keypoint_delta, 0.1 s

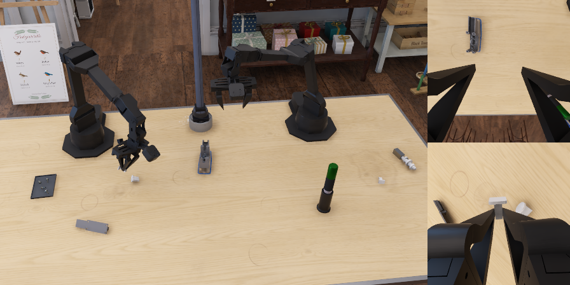R -323 1069 1126, -31 94 -17, 52 32 79, 9. L 64 865 1218, 3 100 2, 100 -3 8, 66. Camera 1152, 0 64 76, 100 0 0

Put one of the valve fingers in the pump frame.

R518498513503496488486491478 L499502499485500501506498503
